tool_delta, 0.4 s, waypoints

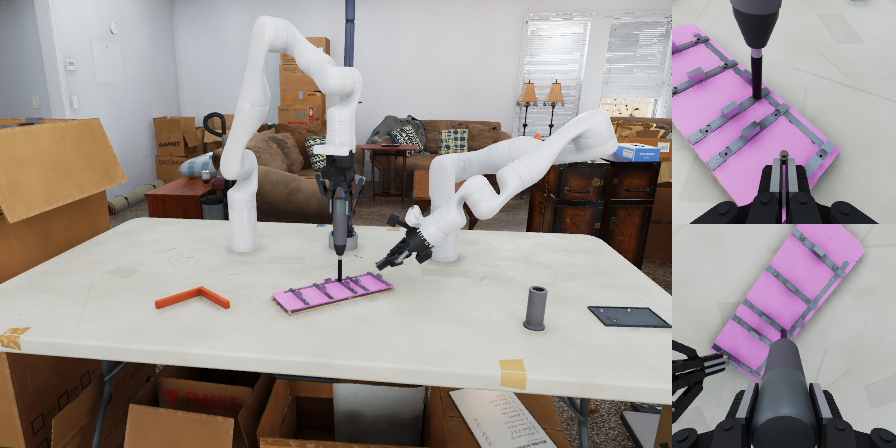R 11 308 1247, 0 100 0, -92 0 39, 37. L 132 466 1239, -70 65 30, 29 -12 95, 2. Camera 542, 0 28 96, 100 0 0

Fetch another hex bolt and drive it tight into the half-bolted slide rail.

R500500500500500500463 L515500553500506518499
